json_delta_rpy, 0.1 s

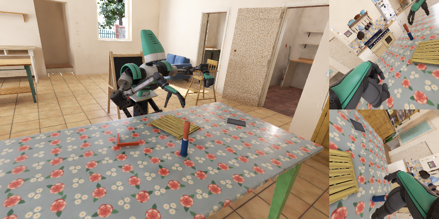R 609 -261 987, 31 -25 -92, 80 58 12, 96, tips 15 -12 123, 21 104 125, 4 106 125, -13 107 121, -29 104 102. L 551 240 1008, 22 -14 -97, -79 55 -26, 3, tips 18 -34 107, 18 -60 108, 6 -43 74, -10 -40 66, -21 -39 59. Base. Camera 1310 -1151 1424, -61 69 -38, 73 68 6

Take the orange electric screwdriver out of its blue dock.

{"right": {"position": {"x": 9.4, "y": -3.3, "z": -3.7}, "rotation": {"roll": -3.6, "pitch": -1.3, "yaw": -0.4}}}
